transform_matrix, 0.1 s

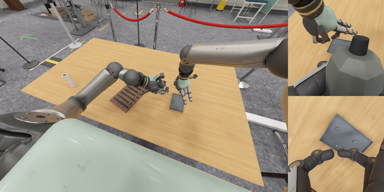R 605 -65 88, 6 -12 -99, -75 -66 3, 5, tips 0 -13 128, 23 96 135, 0 11 130, -23 101 130. L 515 26 192, 45 -73 -52, -89 -34 -29, 0, tips 0 3 139, 23 33 49, 0 17 75, -23 33 49. Base. Head 20 55. Camera 123 26 636, 54 20 -82, 35 -94 0
right matrix: 0.656 -0.753 0.060 0.605 -0.744 -0.657 -0.119 -0.065 0.130 0.033 -0.991 0.088; gripper: 0.005; thumb: 0.000 -0.013 0.128; index: 0.023 0.096 0.135; middle: 0.000 0.011 0.130; ring: -0.023 0.101 0.130
left matrix: -0.036 -0.894 0.446 0.515 -0.596 -0.340 -0.728 0.026 0.802 -0.292 -0.521 0.192; gripper: 0.000; thumb: 0.000 0.003 0.139; index: 0.023 0.033 0.049; middle: 0.000 0.017 0.075; ring: -0.023 0.033 0.049
base: 0.000 0.000 0.000
head: 0.354 0.959

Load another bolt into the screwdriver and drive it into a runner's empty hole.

right matrix: 0.788 -0.613 0.065 0.612 -0.604 -0.789 -0.114 -0.084 0.121 0.050 -0.991 0.054; gripper: 0.006; thumb: 0.000 -0.013 0.129; index: 0.023 0.100 0.131; ring: -0.023 0.103 0.129
left matrix: 0.145 -0.812 0.565 0.555 -0.423 -0.568 -0.706 0.093 0.894 -0.136 -0.426 0.204; thumb: 0.000 -0.003 0.137; index: 0.019 -0.012 0.021; middle: 0.004 -0.011 0.021; ring: -0.019 -0.014 0.019
